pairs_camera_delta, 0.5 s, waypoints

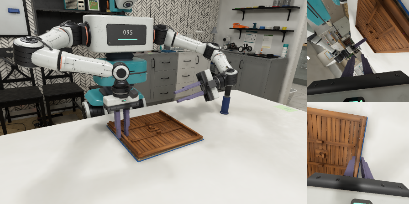R -126 129 855, -2 94 35, -85 17 -50, 22. L 104 -24 868, -91 34 -23, 34 94 1, 25. Base. Camera 457, 3 -94 -35

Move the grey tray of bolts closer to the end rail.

R: position x=+1 y=-46 z=-18 | L: position x=+0 y=+0 z=+0
